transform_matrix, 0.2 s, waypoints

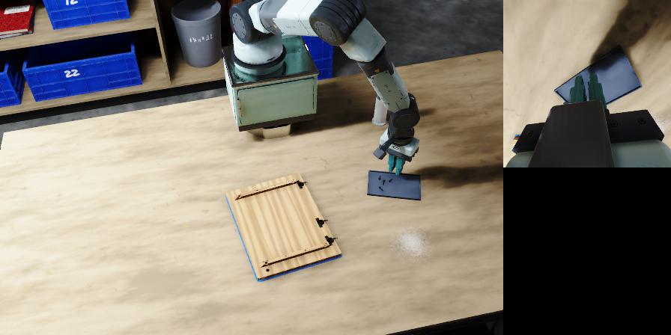R 346 293 40, -4 6 -100, 74 67 0, 11. Camera 1352 -247 1173, -70 9 -71, 18 98 -6
matrix: -0.671 0.740 -0.045 0.346 0.738 0.673 0.056 0.293 0.071 0.005 -0.997 0.040; gripper: 0.011

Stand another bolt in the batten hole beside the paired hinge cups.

matrix: -0.672 0.740 -0.024 0.350 0.739 0.673 0.037 0.289 0.044 0.007 -0.999 0.038
